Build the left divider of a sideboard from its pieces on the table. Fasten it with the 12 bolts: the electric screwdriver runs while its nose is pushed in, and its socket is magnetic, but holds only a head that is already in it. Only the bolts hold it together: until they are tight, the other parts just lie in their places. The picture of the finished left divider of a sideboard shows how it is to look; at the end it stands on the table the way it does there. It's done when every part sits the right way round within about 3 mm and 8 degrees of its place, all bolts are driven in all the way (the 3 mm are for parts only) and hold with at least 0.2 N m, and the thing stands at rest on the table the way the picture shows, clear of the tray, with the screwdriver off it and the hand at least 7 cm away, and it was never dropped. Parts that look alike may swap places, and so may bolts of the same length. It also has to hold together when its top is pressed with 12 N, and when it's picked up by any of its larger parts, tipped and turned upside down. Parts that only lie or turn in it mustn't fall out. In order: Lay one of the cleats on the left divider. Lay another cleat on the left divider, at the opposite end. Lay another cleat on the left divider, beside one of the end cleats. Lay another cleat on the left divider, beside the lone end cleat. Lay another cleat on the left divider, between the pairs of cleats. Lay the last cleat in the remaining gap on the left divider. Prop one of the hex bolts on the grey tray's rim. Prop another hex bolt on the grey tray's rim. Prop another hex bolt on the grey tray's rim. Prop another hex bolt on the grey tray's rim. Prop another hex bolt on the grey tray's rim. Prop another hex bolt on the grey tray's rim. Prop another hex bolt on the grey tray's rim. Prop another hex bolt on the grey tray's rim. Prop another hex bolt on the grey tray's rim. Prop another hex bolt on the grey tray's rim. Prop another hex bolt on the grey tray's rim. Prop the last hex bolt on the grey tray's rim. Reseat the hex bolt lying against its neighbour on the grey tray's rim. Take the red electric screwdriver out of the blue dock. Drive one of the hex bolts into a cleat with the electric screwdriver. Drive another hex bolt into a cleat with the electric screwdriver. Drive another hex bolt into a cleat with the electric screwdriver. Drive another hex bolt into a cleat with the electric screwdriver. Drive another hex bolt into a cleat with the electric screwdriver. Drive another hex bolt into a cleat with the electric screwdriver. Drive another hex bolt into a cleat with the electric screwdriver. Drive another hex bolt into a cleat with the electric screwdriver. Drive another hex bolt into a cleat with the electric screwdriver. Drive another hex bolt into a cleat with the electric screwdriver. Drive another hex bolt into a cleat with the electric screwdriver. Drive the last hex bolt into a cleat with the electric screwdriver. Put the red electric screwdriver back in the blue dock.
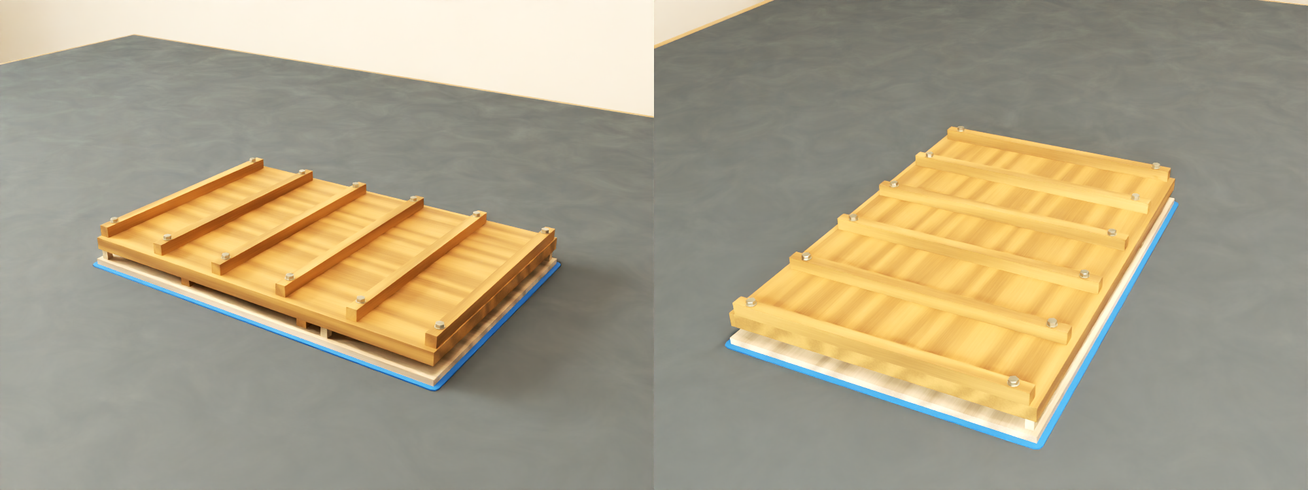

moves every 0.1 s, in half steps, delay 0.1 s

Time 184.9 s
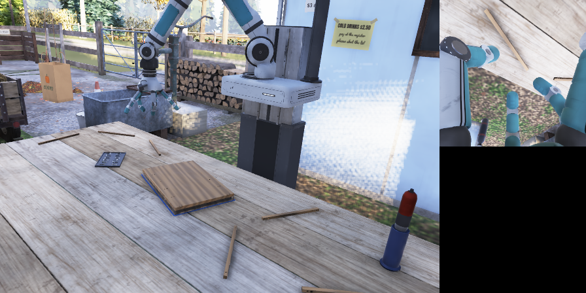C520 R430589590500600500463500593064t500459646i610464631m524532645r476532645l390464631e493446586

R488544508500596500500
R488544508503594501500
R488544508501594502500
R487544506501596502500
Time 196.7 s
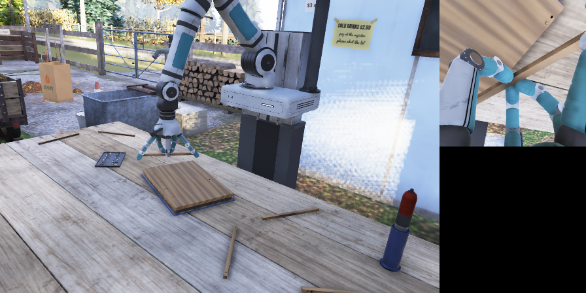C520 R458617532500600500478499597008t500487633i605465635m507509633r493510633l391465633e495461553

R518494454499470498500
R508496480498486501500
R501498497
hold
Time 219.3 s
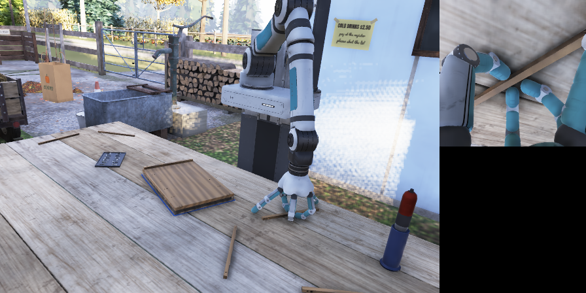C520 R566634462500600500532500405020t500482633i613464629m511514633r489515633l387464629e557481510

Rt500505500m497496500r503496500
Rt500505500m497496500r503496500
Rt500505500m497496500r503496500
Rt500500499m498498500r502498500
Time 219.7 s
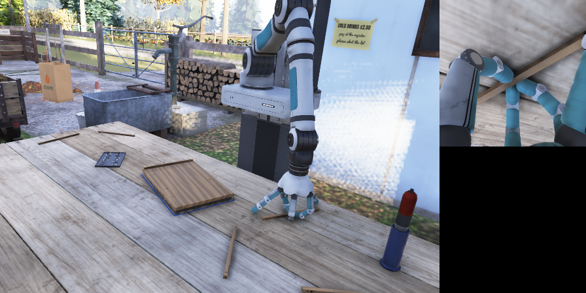C520 R566634462500600500532500405010t500487633i613464629m508510633r492511633l387464629e557481510

Rt500501498i498500502m499499498r501499498l502500502
R499496503i496501504l504501504
R497472503i495502505l505501505
R491446505i497501503l503501502
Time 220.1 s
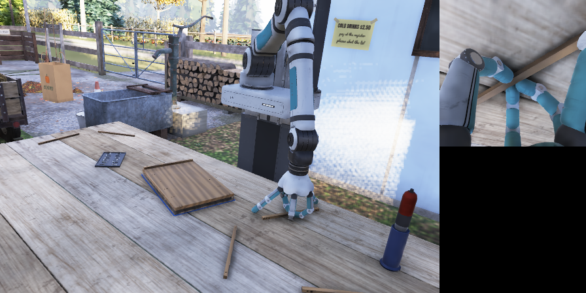C520 R566634462500600500532500405009t500487633i612464630m507510633r493510633l388464630e557481510

R470438512500498500500l501500501
R445446519500494500500l501500500
R420464525500492500500l503501502
R403480531501492502500l502501502
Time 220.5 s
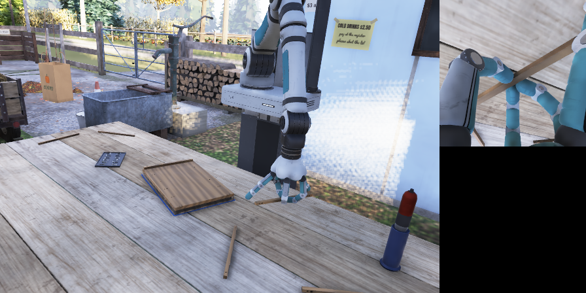C520 R557621465501600499535499406009t500487632i609465633m507510633r493510632l392465633e552472516

R398488535501492502500l502501502
R400490536500492500500
R400488536500492500500l501500500
R398488535501492502500
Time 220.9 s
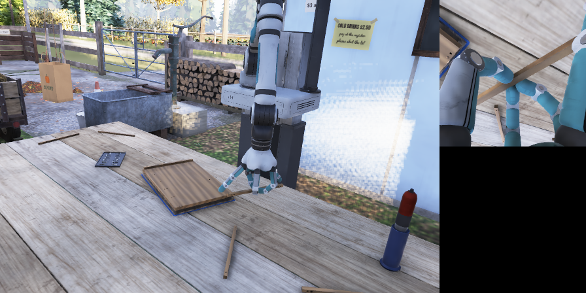C520 R535619472501600500541499409009t500487632i609465633m507510633r493510632l394466635e540467520

R397488533501492502500m500499499l500500499
R397490533501492502500r500499499
R397490533501494502500l500500501
R400490534501494502500
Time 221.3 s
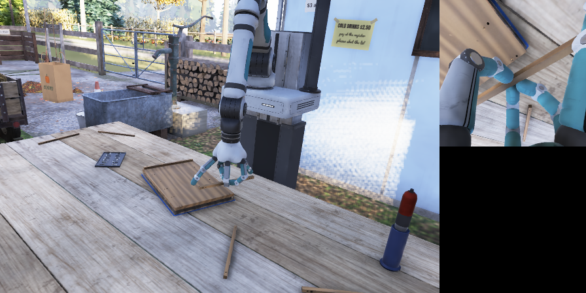C520 R515617478501600500546499411009t500487632i609465633m507510632r493510632l395466635e527464525

R413490530501492502500
R431492521r500499500l500500499
R460494512500498500500l498499498
hold
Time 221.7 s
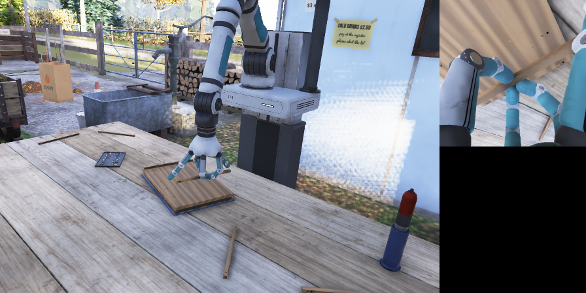C520 R495615484500600500550500413009t500487632i609465633m507510632r492510632l394466636e517464529

hold
R501498502501500502500
Rr501499499
R501498502
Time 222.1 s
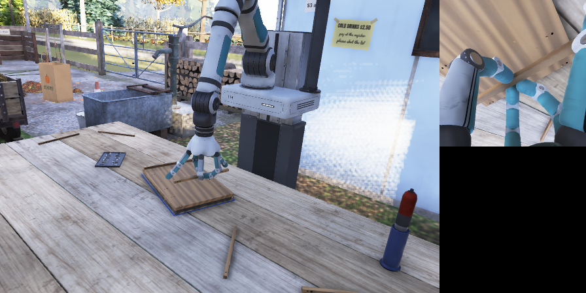C520 R494615484500600500550500414009t500487632i609465633m508510632r492510633l394465636e516464529

hold
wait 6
Rm499499500
hold
hold
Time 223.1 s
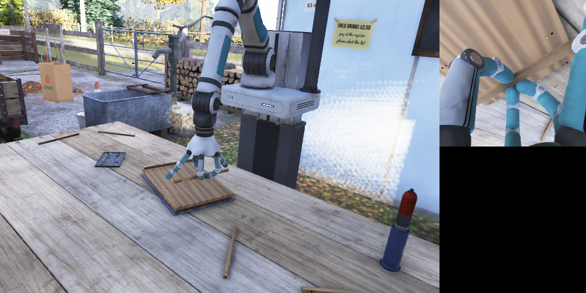C520 R494615484500600500550500414009t500487632i609465633m508510632r493510633l394465636e517464529

hold
hold
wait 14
Rm499498498r500498499
hold
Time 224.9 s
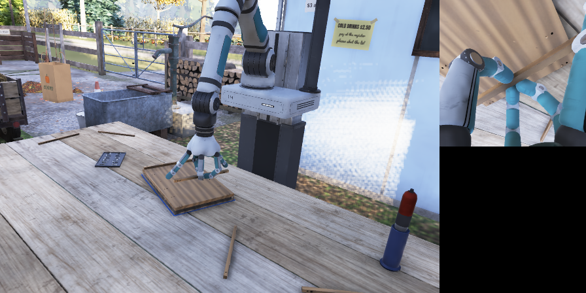C520 R494615484500600500550500414009t500487632i609465633m507510633r493510633l394465636e517464529

hold
Rm500499499
R503508490503500501500r501499499
R506522475506500504500
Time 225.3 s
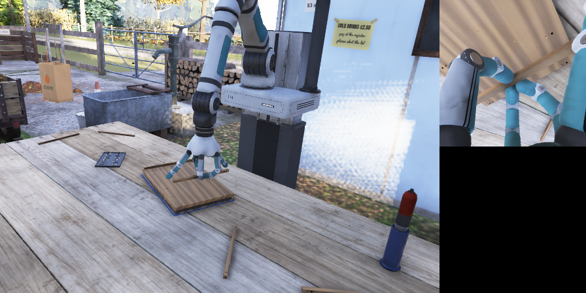C520 R494615484500600500550500414009t500487632i609465633m507510632r492510633l394465636e517464529

R509528463509500508500
R507528459511500507500
R507526464510502505500
R507522470508502506500
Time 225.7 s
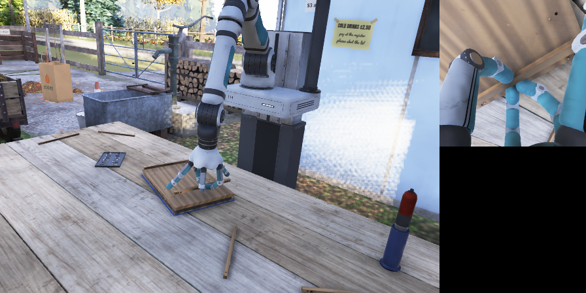C520 R496621477496600507550508414009t500487632i609465633m507510632r492510633l394465636e518471521

R506518479
R503514490501500502500
R501510497
R500506500
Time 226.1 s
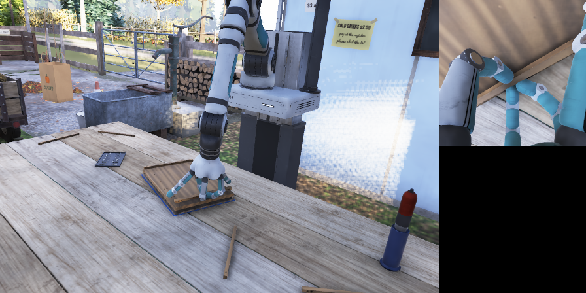C520 R497626472493599511549513414009t500487632i609465633m507510632r492510633l394465636e519477516

R499504503500500500500
R499504503
hold
hold
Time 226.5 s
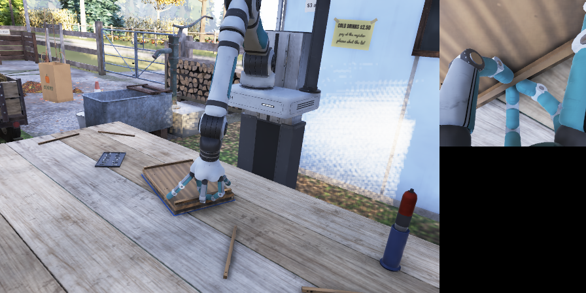C520 R496627472493599512549513414009t500487632i609465633m507510632r492510633l394465636e519478515

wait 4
Rt500501500m500499500l498500499
Rt500501500m500499500r500499500l499500500
Rt500499500m500501500r500501500
Rm501501500r499501500
Rt500498500r499501500
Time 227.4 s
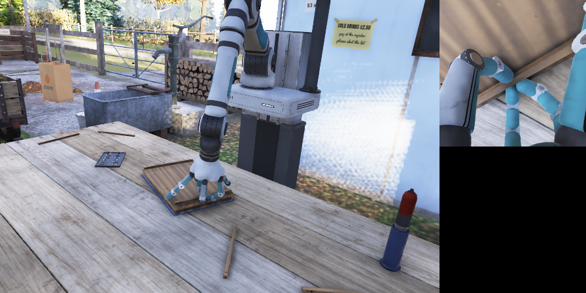C520 R496627472493599511549513414010t500487633i609465633m508510633r492510633l394465635e519478515

Rt500498500m501501500r499501500
Rt500497500m502503500r498503500
Ri501500499l497499497
Ri503499497l495498495
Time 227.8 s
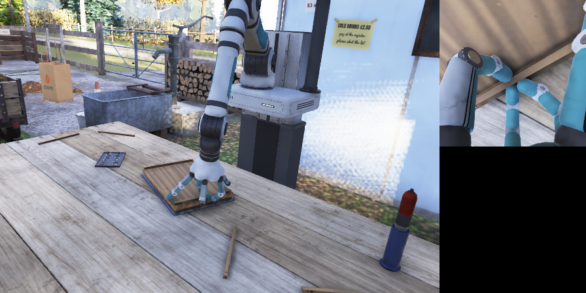C520 R496627472493599511549513414013t500485633i609465633m508511633r492511633l395466636e519478515

Rl496499496
Rl493498494
hold
R501496502i504499496
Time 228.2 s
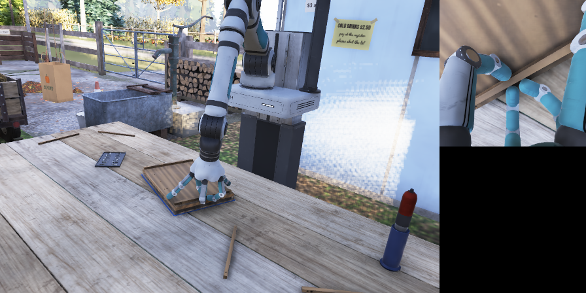C520 R496627472493599511549513414018t500483633i609465633m510513633r490514633l393465634e519478515

Rl497499497
R502498499497498499500
R501500497492498496500l499499499
R501500496490498495500l497499497
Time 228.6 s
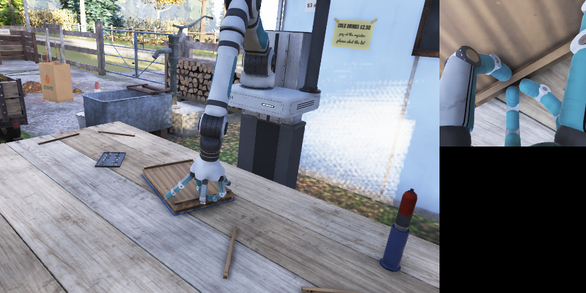C520 R497627471494599511550513414018t500483633i609465633m510514633r490514633l390464632e519478515

R501498496
R502498495
R503498497
R503498497
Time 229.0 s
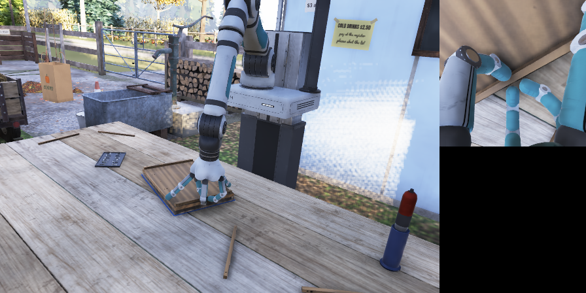C520 R497627470496600506551508414018t500483633i609465633m510514633r490514633l389464631e518478515

R503498497
R503496497
R503496497
R503494497
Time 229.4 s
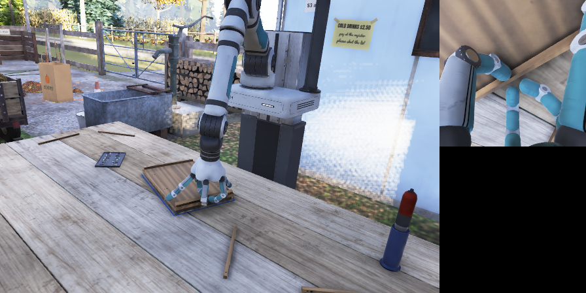C520 R498627469496600507550508414018t500483633i609465633m510514633r490514633l389464631e519478515

R503494497
R501492497
R501492497
R502490499l497499497
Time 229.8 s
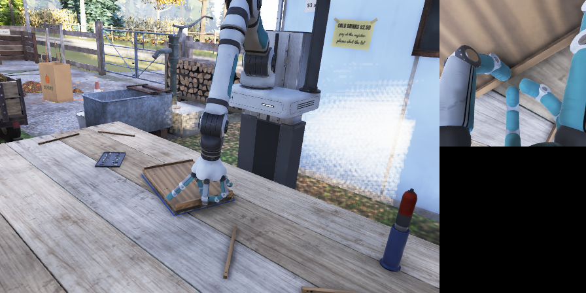C520 R498626467496600506551508414018t500483633i609465633m510514633r490514633l389464631e519478515

R504490499
R503494497
R504498494
R505502496
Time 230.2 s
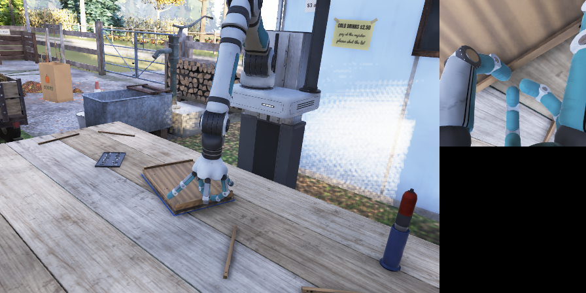C520 R499625466496600507551508414018t500483633i609465633m510514633r490514633l388464630e520477515

R504504499
R501504502
R499504503
hold
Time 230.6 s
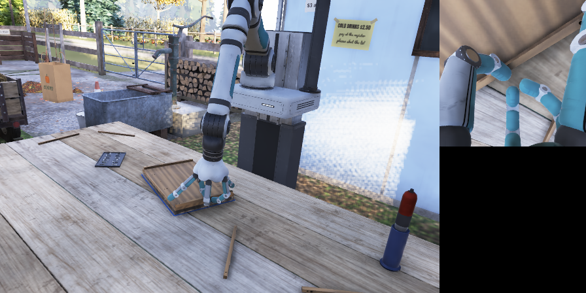C520 R500626466496600507550508414018t500483632i609465633m510514633r490514633l388464630e520478515

R499502504
hold
Rt500499501
R499494503499500498500
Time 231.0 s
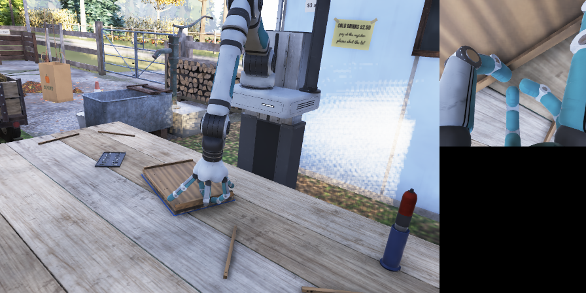C520 R500626466496600506550508414017t500484632i609465633m510514633r490514633l388464630e520478514

R498480505
R493466511t500497501m501502500r499502500
R486462522496500499500t500498500
R482466534495500498500
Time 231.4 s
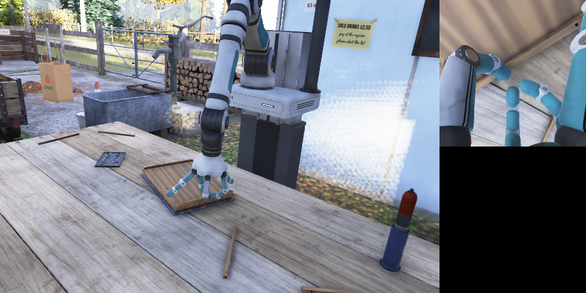C520 R499622467496600506551507414020t500482633i609465633m510514633r490514633l388464630e520475517

R479468539494500496500
R477472537494500496500
R479476532494500496500
R484482527495500498500
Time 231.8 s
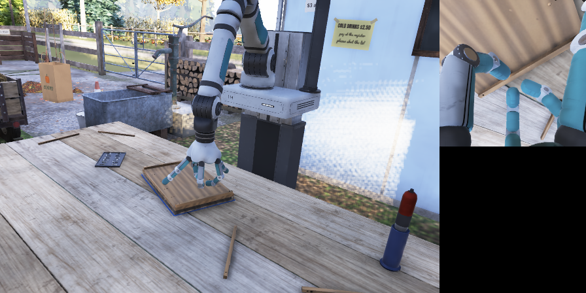C520 R494615475499600501551501414022t500481633i609465633m511515633r489516633l388464630e518468524

hold
R498496505
hold
hold
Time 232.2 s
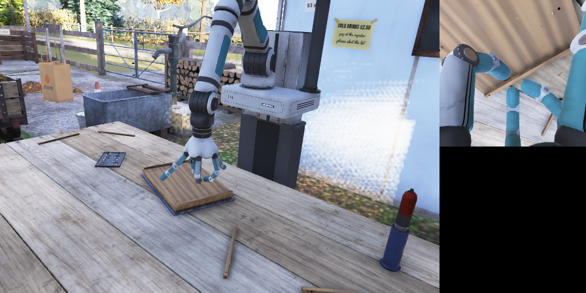C520 R492614477500600500551500414022t500481633i609465633m511515633r489516633l388464630e517466527

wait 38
R501488502
R502462499500498500500
R506450485500492500500
R514464455500480500500
